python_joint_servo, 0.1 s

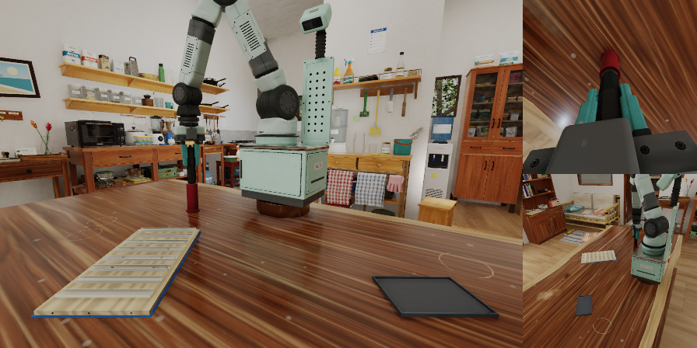R joints 22 26 -29 140 36 21 -145, 203 -256 178, -1 0 -100, 88 -47 -1, 28. Camera 739 405 270, -82 -55 -16, -56 83 1
arm.servo_j([0.385, 0.452, -0.508, 2.450, 0.625, 0.362, -2.522])
arm.gripper.move(0.028)

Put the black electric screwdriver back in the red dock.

arm.servo_j([0.411, 0.458, -0.481, 2.449, 0.647, 0.358, -2.545])
arm.gripper.move(0.055)
